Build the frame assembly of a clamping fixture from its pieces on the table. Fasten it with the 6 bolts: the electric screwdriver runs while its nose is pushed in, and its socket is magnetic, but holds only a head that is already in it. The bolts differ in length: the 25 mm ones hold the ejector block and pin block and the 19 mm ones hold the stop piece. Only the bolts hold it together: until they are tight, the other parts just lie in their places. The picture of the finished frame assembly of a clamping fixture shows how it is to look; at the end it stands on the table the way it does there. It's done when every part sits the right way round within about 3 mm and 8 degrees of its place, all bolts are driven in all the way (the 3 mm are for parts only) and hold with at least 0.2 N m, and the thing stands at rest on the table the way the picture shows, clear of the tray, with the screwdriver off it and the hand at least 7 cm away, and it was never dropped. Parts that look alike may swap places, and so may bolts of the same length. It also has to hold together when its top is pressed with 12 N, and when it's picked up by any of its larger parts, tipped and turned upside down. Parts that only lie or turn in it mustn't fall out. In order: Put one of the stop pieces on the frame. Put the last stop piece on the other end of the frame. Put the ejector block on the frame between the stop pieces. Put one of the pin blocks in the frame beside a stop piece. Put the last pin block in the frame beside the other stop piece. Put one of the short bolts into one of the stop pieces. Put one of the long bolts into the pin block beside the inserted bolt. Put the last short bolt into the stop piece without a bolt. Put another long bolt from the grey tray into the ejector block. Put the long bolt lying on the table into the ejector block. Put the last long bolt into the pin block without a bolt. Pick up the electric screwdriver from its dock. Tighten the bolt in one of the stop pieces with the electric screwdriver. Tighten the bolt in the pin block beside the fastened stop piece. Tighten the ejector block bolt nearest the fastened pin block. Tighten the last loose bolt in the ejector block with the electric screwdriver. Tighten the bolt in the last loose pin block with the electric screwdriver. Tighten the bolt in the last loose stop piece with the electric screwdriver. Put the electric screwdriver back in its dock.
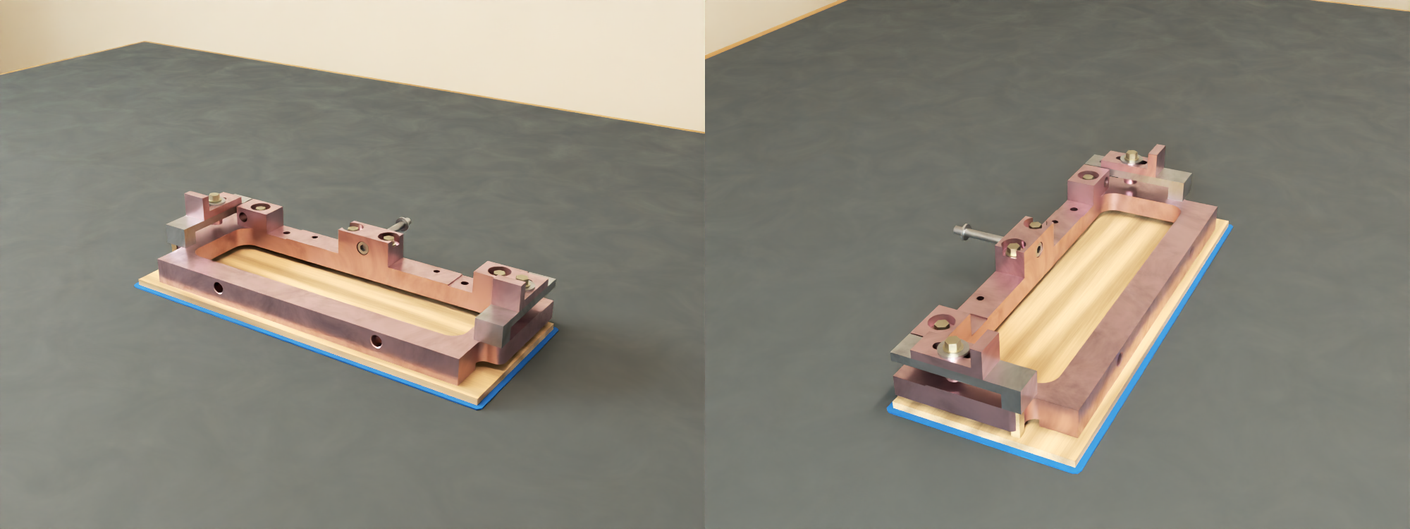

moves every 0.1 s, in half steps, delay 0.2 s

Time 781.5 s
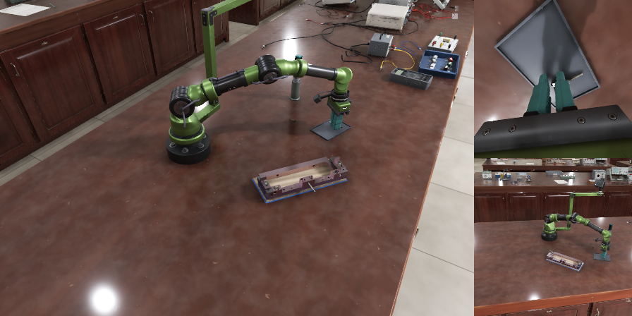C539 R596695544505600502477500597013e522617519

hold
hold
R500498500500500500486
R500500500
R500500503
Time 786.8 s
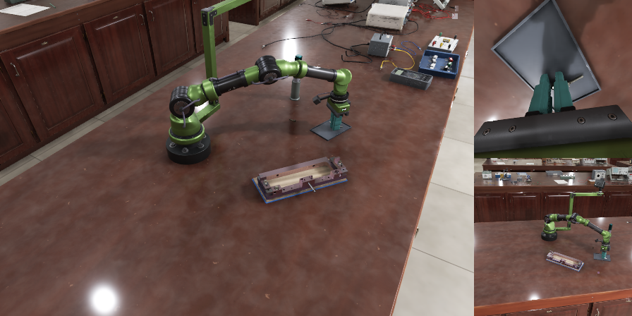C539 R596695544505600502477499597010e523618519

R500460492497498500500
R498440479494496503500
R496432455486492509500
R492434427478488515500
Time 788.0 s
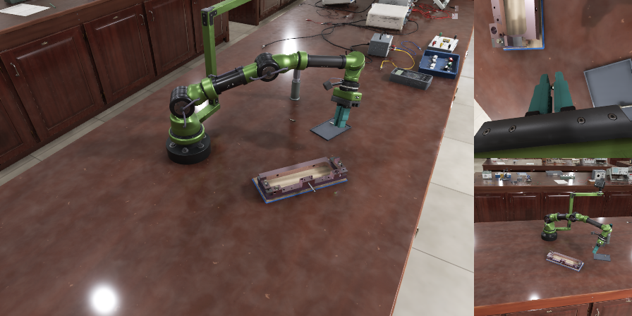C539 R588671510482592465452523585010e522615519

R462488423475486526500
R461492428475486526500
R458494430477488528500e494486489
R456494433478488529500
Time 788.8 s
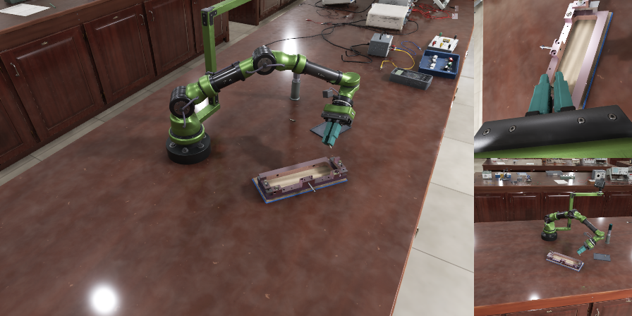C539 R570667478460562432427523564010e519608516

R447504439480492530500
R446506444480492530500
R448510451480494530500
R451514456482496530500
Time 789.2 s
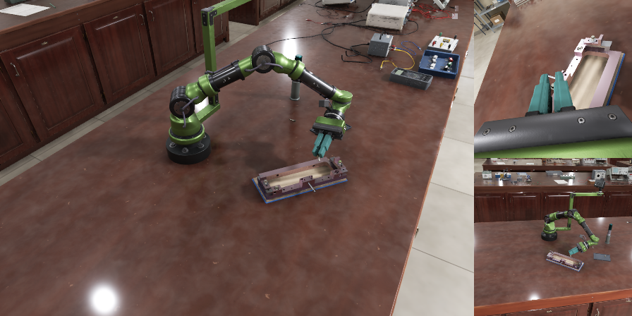C539 R557668463453538420418513555010e518607516

R458522466485498524500
R468532475491498516500
R483532486495500509500
R494524495
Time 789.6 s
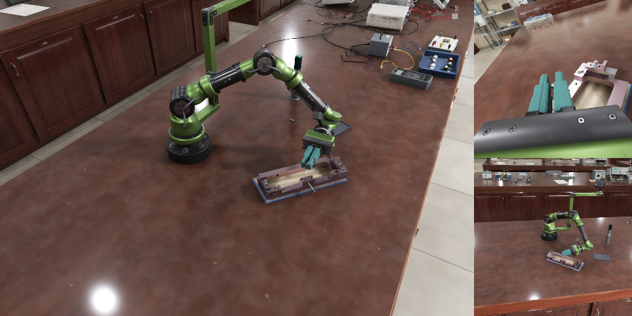C539 R548673456449520416415504552010e520611516

R501512499500500500500
R501506501
hold
hold
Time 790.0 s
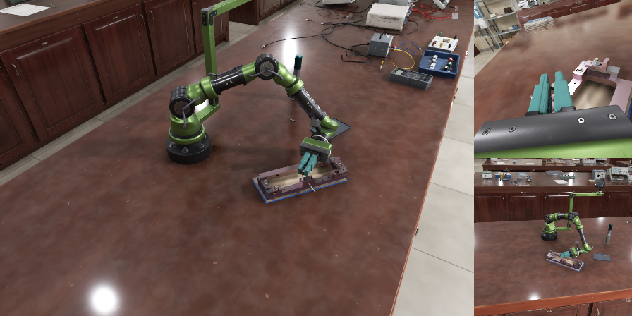C539 R547676455449518416415503552010e521613516

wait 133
R501502499
R503504497
R503504497
R500504497
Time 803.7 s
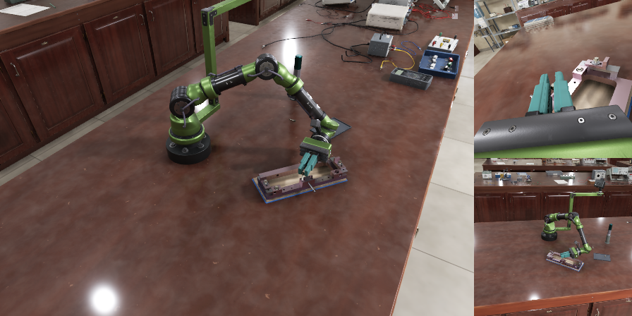C539 R547677455449518416415503552010e521613516

R500504497
hold
R501502501
R501504501
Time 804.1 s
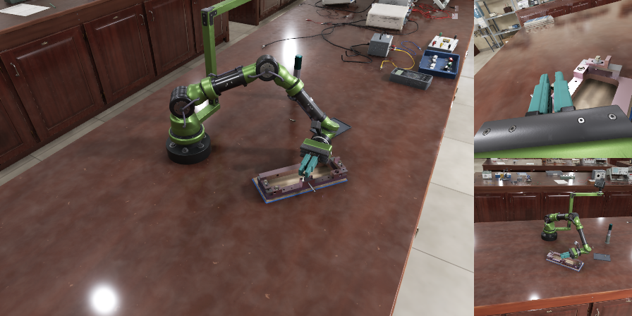C539 R548678454449518416415503552010e521614515

hold
hold
R501500501
R501502501
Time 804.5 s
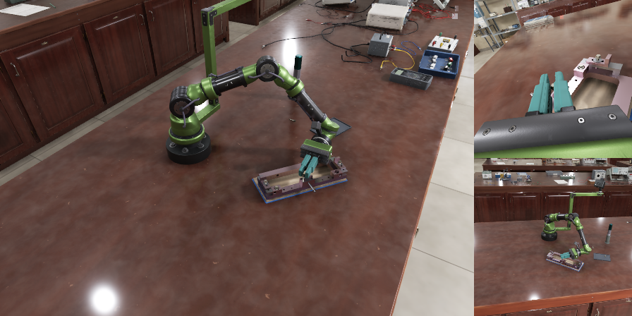C539 R548678454449518416415503552010e522615515

hold
R500504500
R500506500
R499506499e501500490
R500500500
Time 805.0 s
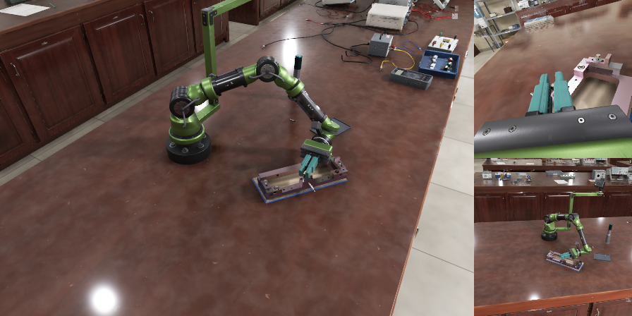C539 R548678455449518416415504552010e522615515

hold
hold
hold
hold
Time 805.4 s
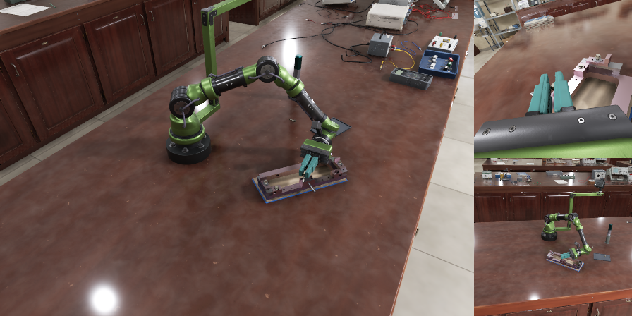C539 R548678455449518416415503552010e522615515

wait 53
R499500499e499500507
R499496499
hold
R500498500
hold
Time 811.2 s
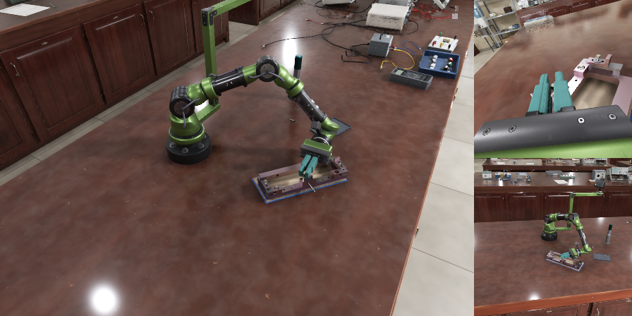C539 R548678454449518416415503552010e522614515

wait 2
R497502500
hold
R500502500
hold
R500502500
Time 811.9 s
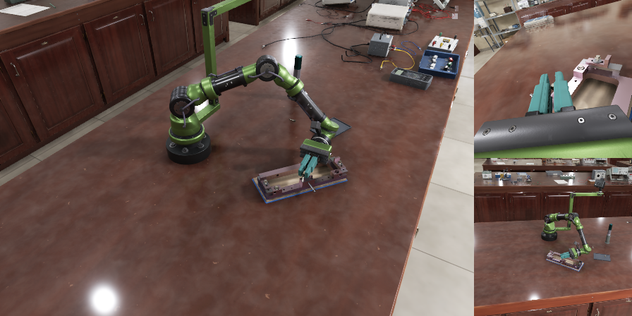C539 R547678454449518416415503552010e521614515

R499502499
R500504500
R500504500
hold
R500506500
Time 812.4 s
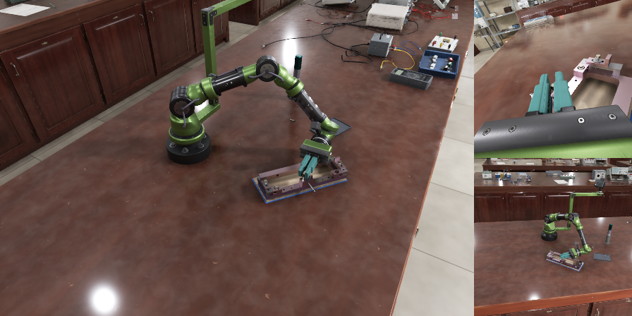C539 R548678454449518416415504552010e522615515

R500508500
R500500500500500500500
hold
hold
hold
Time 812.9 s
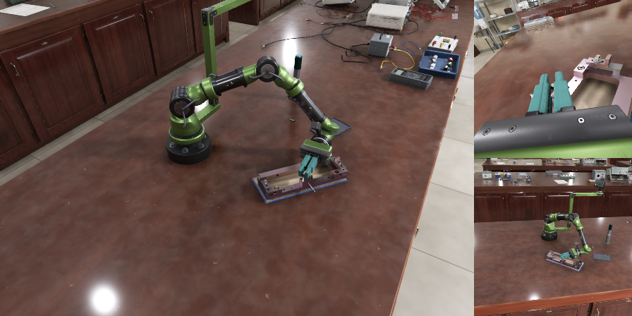C539 R548678454449518416415504552010e522615516

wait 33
R501498501501500499500
R501496501
hold
hold
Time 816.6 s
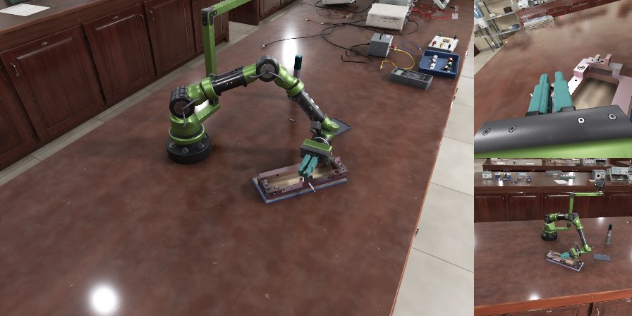C539 R548678454449519416415504553010e521614515

R501502501
hold
R499504501
hold
hold
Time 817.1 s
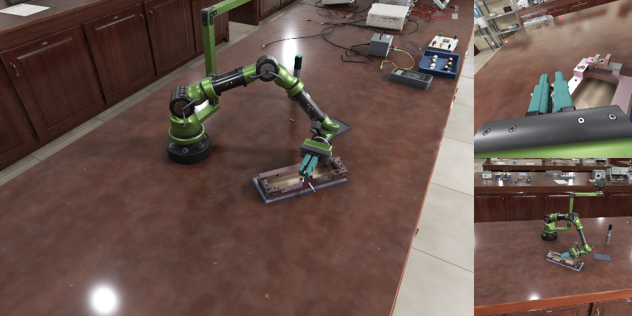C539 R548678455449519416415504553010e522615516

R500502500
hold
R500504500
hold
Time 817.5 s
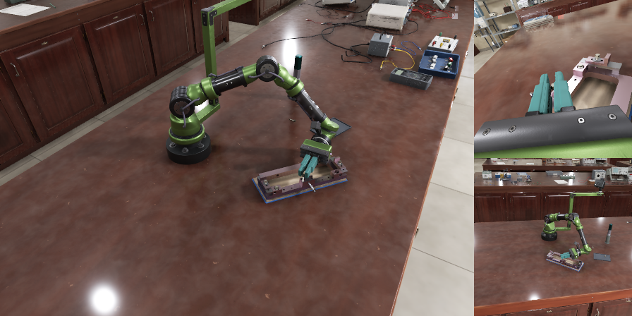C539 R548679455449519416415504553010e522615515

R500504500
hold
R500504500
hold
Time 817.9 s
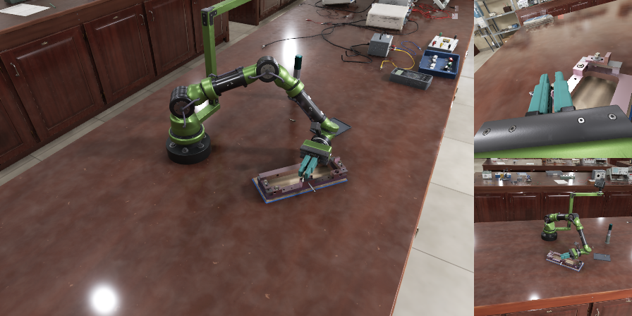C539 R548679455449519416415504553010e522615515

R499504501
R499504501
R500504500
R500506500
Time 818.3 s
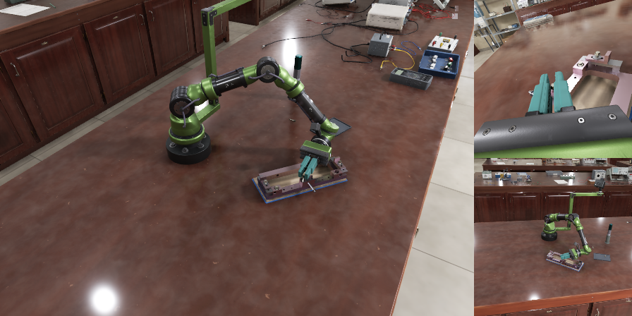C539 R548680455449519416415504552010e522616515

R500506500
R501506499
hold
hold
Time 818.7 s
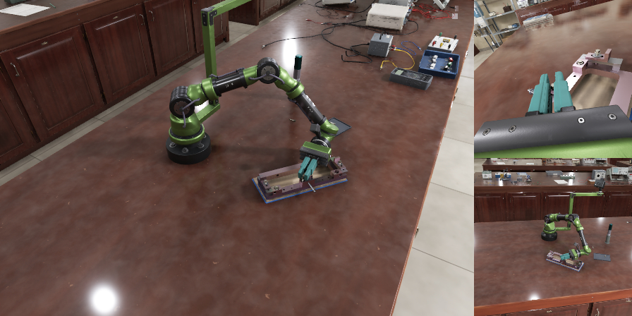C539 R548681455449518416415504553010e522617515

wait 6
R500500500500500500515
R500500500500500500513
hold
hold
hold
hold
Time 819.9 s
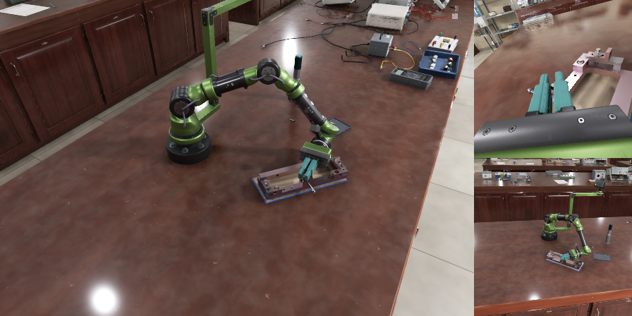C539 R548681455449519416415504553010e522617515

hold
hold
hold
hold
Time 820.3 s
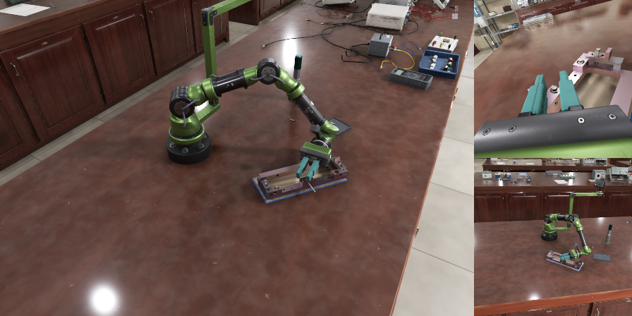C539 R548681455449519416415504553023e522617515

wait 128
R500492500
R500480503
R506464511506498503500
R516454524514498505500
R524460539524496506500
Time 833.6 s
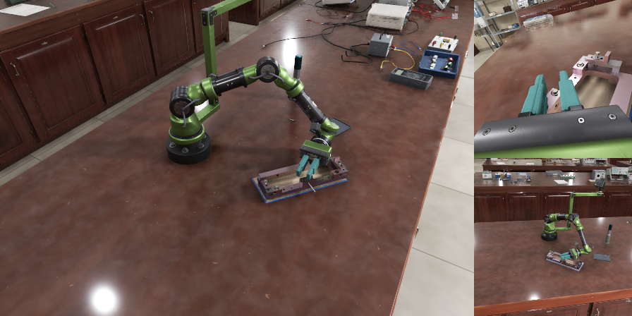C539 R548679455449519416415503552023e522616516

R530472553531494508500
R530480561536492509500
R529484563537492507500
R526490563536492506500
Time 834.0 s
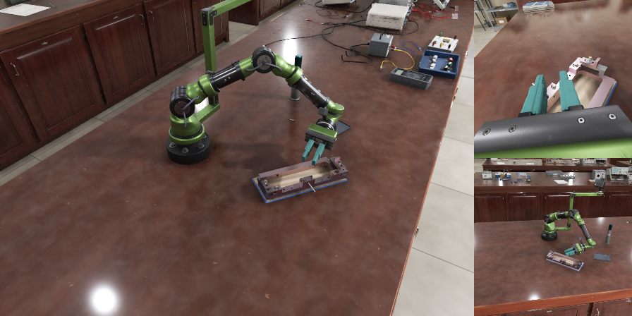C539 R554670466451535420413486547023e518607519

R524496564534490508500
R520498566534488508500
R517498566536486506500
R516500565534486505500
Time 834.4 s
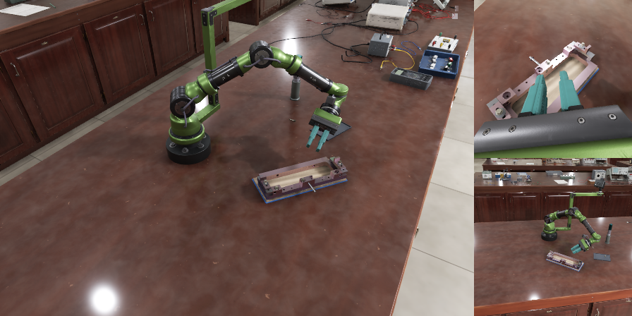C539 R559669479454551427411472536023e516605520

R516500565534484505500
R516502567533484503500
R513504570533484503500
R511506570534482502500e493488493
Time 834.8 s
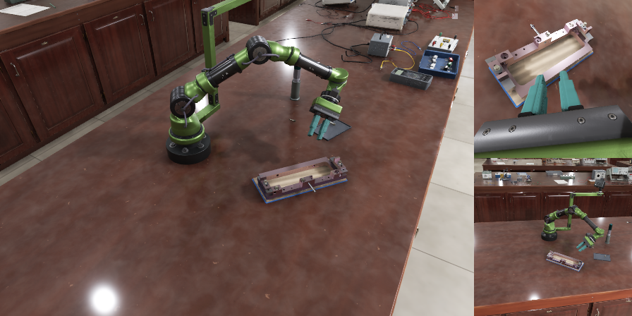C539 R563669495461568439409461515023e514601521

R509508569533480500500
R506510569533480500500
R505508571531480499500
R501508569531480499500
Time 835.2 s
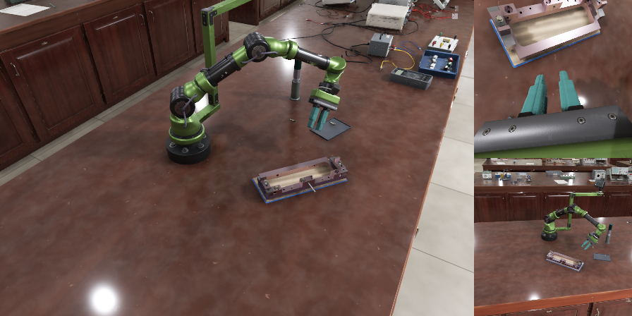C539 R565670510468582452409459492023e512598520

R495512572531478499500
R494514571531478496500
R494514571530478495500
R492514570528476494500
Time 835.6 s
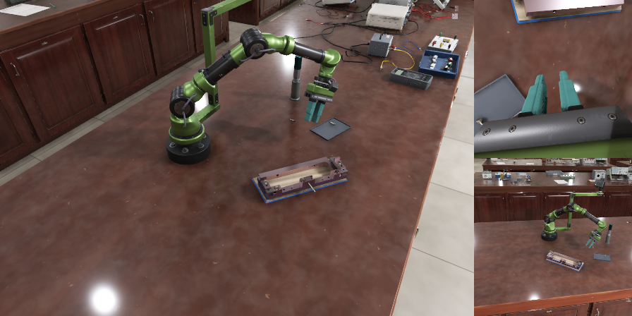C539 R564673526476591467412465468023e510594519

R491516571528476494500
R491520571528476494500
R491522568527476492500
R486526567527476489500
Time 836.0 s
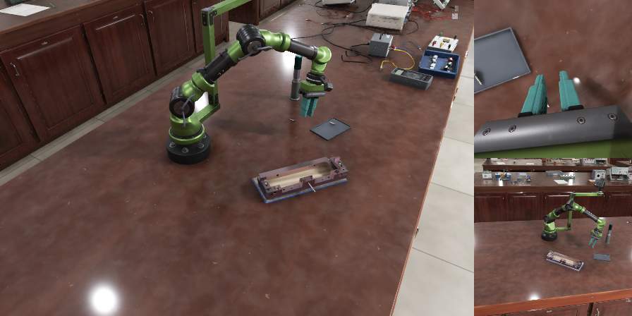C539 R563676539484597481417476449023e508592518

R483530564527476489500
R483534553520480491500
R486536541515484492500
R491532524510490495500
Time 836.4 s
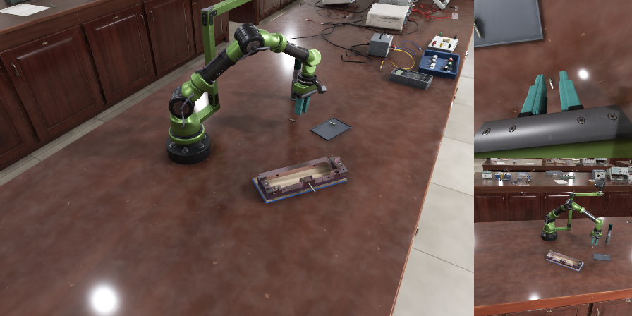C539 R559683554494600499428495431023e507590515

R496524510
R499512501501500499500
hold
hold
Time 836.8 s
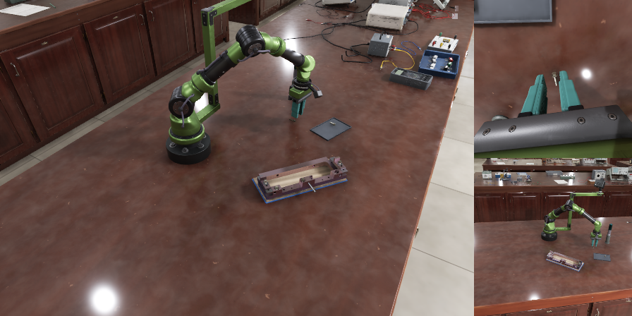C539 R558688558496600503431499428023e508592515

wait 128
R500502500500500500493
R500504500
R500508497
R500516497
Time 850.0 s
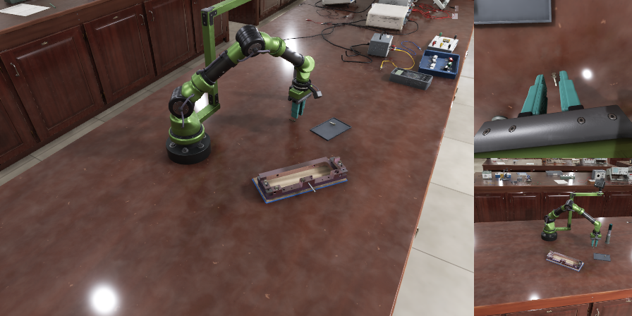C539 R558688557496600503431500428023e508592514

R500522500
R499524501
R500524500
R501520499
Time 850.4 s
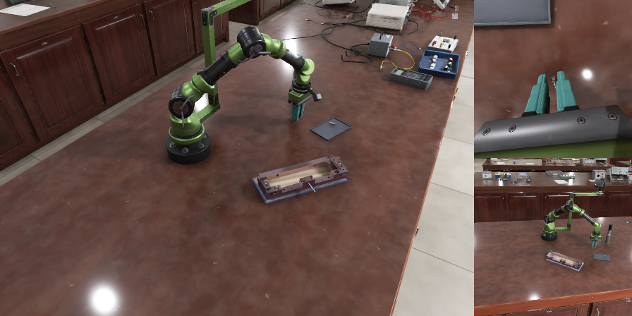C539 R558692557496600503431500428016e509593515

R501516499
R500510500
R500506500
R500504500
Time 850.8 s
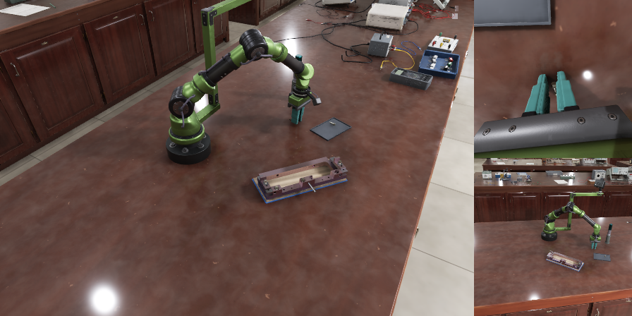C539 R558696557496600503431500428016e510595515

hold
R500500500500500500484
hold
hold
hold
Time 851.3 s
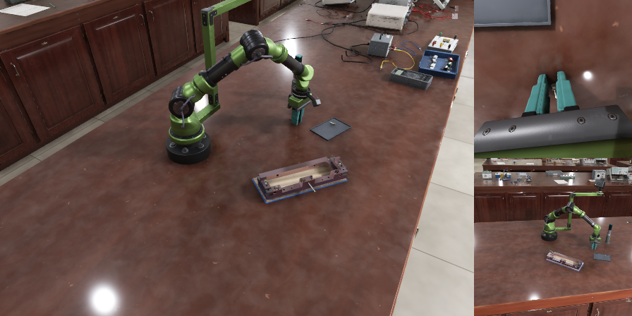C539 R558696557496600503431500428016e511595515

hold
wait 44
R500492500
R501482499
R503462494497500500500
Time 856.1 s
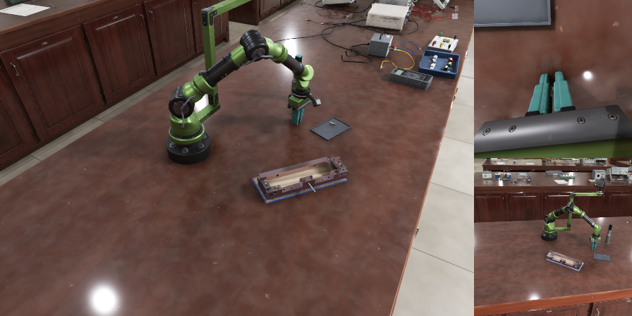C539 R558696557496600503431500428010e511595515

R505444489496502499500
R512436467487506496500
R518436440476508494500
R521444426470510491500
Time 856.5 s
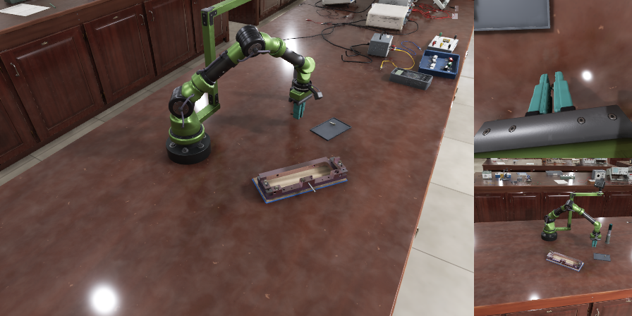C539 R560685553498600499429498429010e506590515

R522454422467512488500
R520464420467512488500
R519470419468512487500
R517474417468512484500
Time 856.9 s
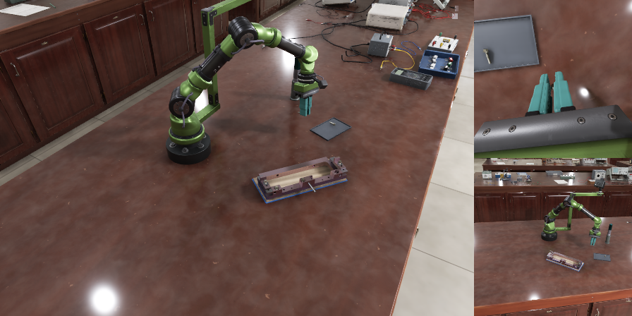C539 R564675537504597476423488437010e501585517

R516478419467512485500
R512482418467510485500
R509484415468510484500
R505486414470510482500
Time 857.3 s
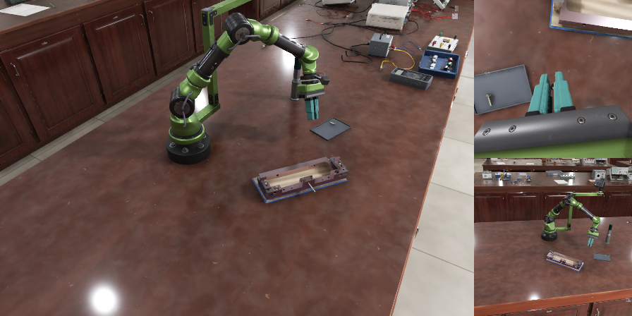C539 R567670519512588453417483448010e498583519

R500488415470510482500
R496492417470508482500e497498497
R495496415470508482500
R492498415471508481500
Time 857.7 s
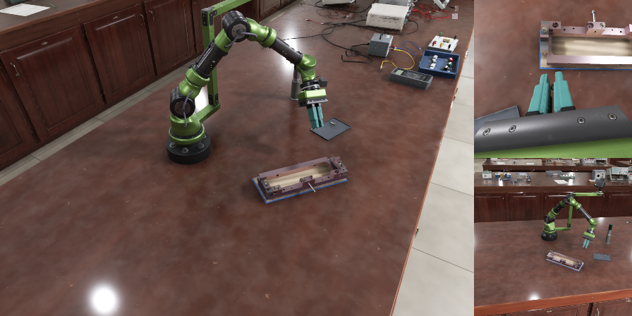C539 R568667500518573434411484458010e497581519

R486498418470508480500
R481498421470506480500
R477498423471506481500
R475504421471506481500
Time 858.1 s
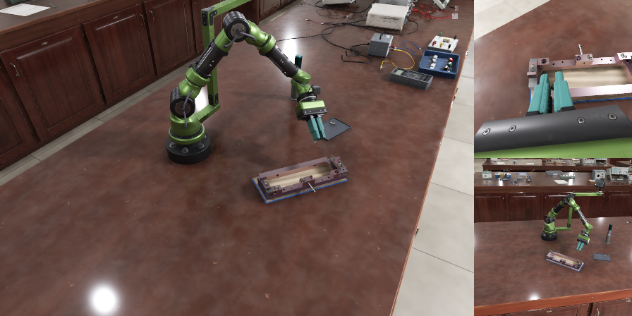C539 R565667482523553418407489466010e497582519

R474510420471506478500
R475514424471504478500
R475516430474502481500
R480522448481502485500
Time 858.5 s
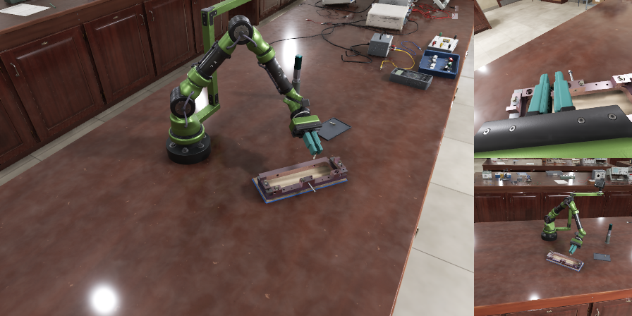C539 R560668467526533409404495471010e500584520

R484530468487502490500
R491530483493502496500
R498524496
R500514500
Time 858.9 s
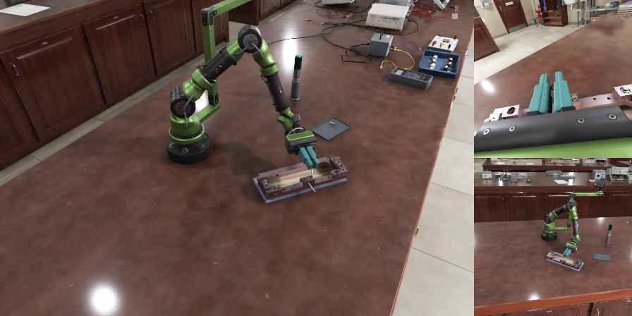C539 R556674457527518406404501472010e508592521

R500506500
hold
hold
hold
hold
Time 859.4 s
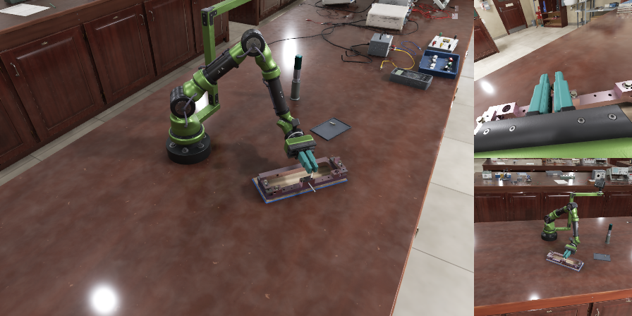C539 R556676457527518405404501473010e510595521

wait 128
R503502500
R504506498
R503506500
R503506500
hold
R500502500
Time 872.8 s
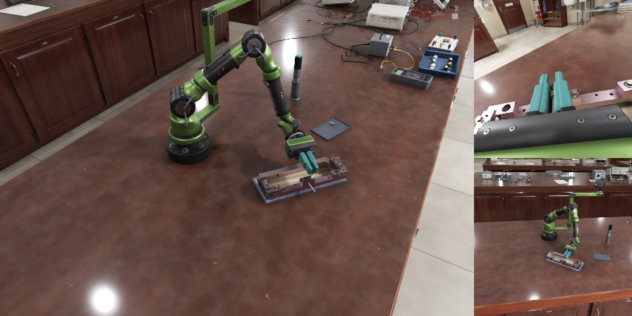C539 R557677457527518405404501473010e511596521

R500502500
hold
R500502500
hold
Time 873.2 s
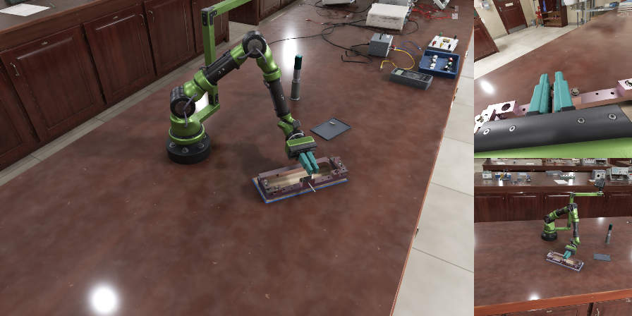C539 R557678457527518405404501473010e511597521

R500502500
R499502499
R499504499
hold
R501504499
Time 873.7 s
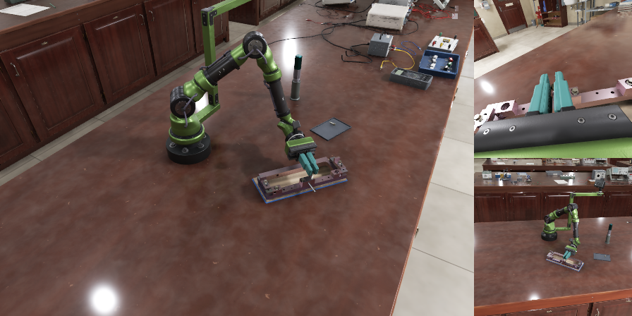C539 R557678457527518405404501473010e511597521

R501504499
hold
R501504499
R500504497
